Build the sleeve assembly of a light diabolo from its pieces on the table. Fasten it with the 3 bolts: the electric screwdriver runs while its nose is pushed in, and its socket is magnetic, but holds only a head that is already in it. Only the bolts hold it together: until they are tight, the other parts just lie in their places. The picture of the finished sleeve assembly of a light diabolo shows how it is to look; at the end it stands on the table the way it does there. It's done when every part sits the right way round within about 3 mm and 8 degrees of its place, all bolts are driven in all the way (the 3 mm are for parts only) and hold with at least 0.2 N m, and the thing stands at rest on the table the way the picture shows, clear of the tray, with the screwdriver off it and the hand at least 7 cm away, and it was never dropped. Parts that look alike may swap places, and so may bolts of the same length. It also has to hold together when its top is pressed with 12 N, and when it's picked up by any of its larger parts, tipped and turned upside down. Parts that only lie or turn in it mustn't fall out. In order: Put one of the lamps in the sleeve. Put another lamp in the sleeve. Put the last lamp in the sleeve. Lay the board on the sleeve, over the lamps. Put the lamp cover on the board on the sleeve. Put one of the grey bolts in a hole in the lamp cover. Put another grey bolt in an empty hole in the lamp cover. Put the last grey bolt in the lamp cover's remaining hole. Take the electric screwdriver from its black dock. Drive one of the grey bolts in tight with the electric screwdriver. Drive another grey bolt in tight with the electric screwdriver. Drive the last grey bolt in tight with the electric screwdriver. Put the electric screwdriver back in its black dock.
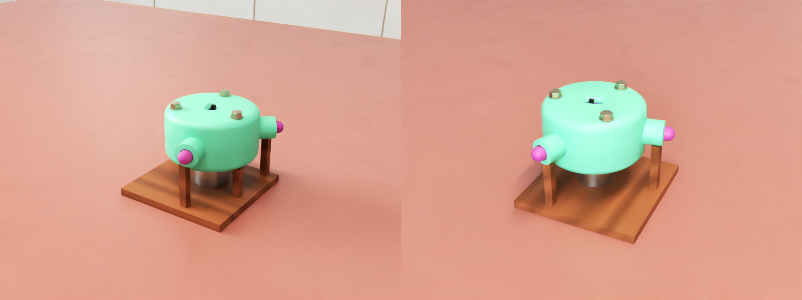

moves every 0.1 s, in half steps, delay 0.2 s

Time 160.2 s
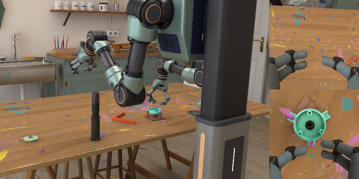C513 R533626720487599504407487534025t500478630i512521631m488521630e586573652 L435572656459571558582500557026t500522630i512479631m488479630e496578571

hold
hold
hold
hold
hold
hold
hold
hold
hold
hold
hold
R503498499
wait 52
L498506489496502501500
L492518476489504500500
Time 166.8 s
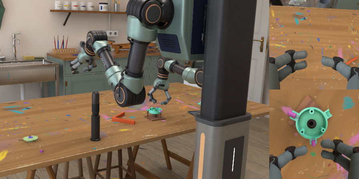C513 R534625720488599504407487534025t500478630i512521631m488521630e587573652 L435572656459571558582500558026t500522630i512479631m488479630e496578571

L482534455481508499500
L475550435475512499500
L471562417468516499500
L470570408464520500500
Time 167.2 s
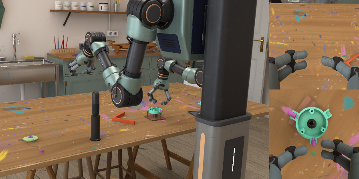C513 R534625720487599504407487534025t500478630i512521631m488521630e587573652 L433576652461575553583504555026t500522630i512479631m488479630e492578567

L471570406461522496500
L472570407462522494500
L472566407463520495500
L474566407464522493500
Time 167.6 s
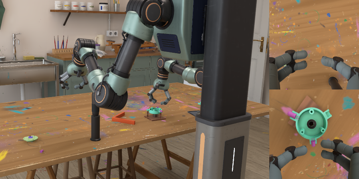C513 R534625720488599504407487534025t500478630i512521631m488521630e587573652 L427590633468587538590516541026t500522630i512479631m488479630e478575548

L474568407465524491500
L471570411465524491500
L470574412466524489500
L470576414466524488500
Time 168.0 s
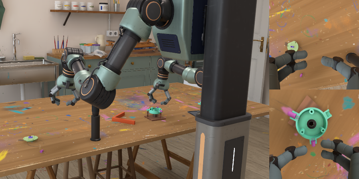C513 R534625720488599504407487534025t500478630i512521631m488521630e587573652 L421605614477595519596519521026t500522630i512479631m488479630e469568534

L472572415467524486500
L472568413469524485500
L475564416471522485500
L480558427475520487500
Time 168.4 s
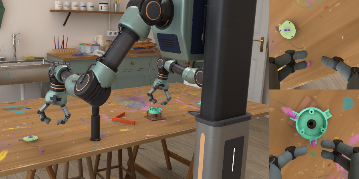C513 R534625720488599504407487534025t500478630i512521631m488521630e587573652 L414621596487599498599513499026t500522630i512479631m488479630e466565530

L486544446480516491500
L490528464486510493500
L495510483
hold
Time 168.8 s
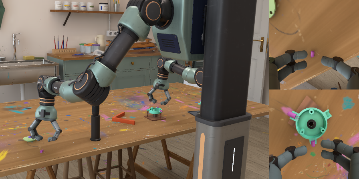C513 R534625720488599504407487534025t500478630i512521631m488521630e587573652 L410633580495598482599502484026t500522630i512479631m488479630e465565531

L503498499
hold
hold
hold
hold
